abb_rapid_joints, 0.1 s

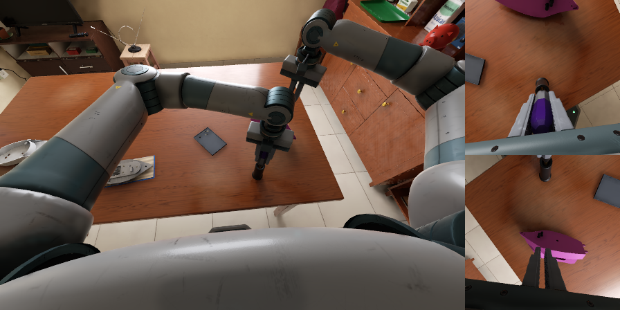R joints 79 47 -76 103 -96 97 -86, 607 -283 218, 0 0 -100, 65 76 0, 9. L joints 79 -3 -93 107 -102 90 -93, 408 -147 150, 1 -1 -100, -40 -92 1, 29. Torso joints 741. Base. Camera 123 -9 690, 50 -5 -86, -9 -100 0
T_ROB_R: MoveAbsJ [78.9,47.4,-76.4,102.8,-96.4,96.7,-85.6], vmax, fine, tool0;
T_ROB_R: g_MoveTo 9.2;
T_ROB_L: MoveAbsJ [78.9,-3.0,-93.3,107.2,-102.5,90.5,-93.0], vmax, fine, tool0;
T_ROB_L: g_MoveTo 29.0;
Set_torso [741.5];
Set_base [0.0,0.0,0.0];

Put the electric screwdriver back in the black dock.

T_ROB_R: g_MoveTo 9.6;
T_ROB_L: MoveAbsJ [77.9,-2.9,-94.5,106.7,-103.8,89.6,-93.3], vmax, fine, tool0;
T_ROB_L: g_MoveTo 19.0;
Set_base [0.0,0.1,0.0];
